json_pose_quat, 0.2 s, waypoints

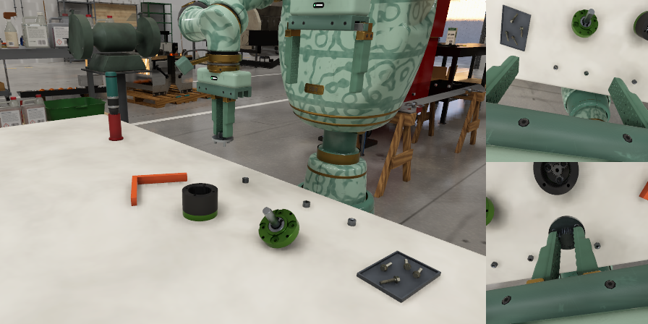R 469 15 167, -1 0 -100, 4 -100 0, 18. L 465 244 293, 0 0 -100, 0 -100 0, 110. Base. Camera 976 602 367, -66 -68 -33, -73 69 3
{"right": {"position": [0.469, 0.015, 0.167], "rotation": [0.002, 1.000, 0.018, -0.004], "gripper": 0.018}, "left": {"position": [0.465, 0.244, 0.293], "rotation": [0.002, -1.000, 0.000, 0.000], "gripper": 0.110}, "base": [0.000, 0.000, 0.000]}

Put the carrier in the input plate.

{"right": {"position": [0.470, 0.019, 0.159], "rotation": [0.001, 1.000, 0.017, -0.002], "gripper": 0.000}, "left": {"position": [0.465, 0.243, 0.293]}}
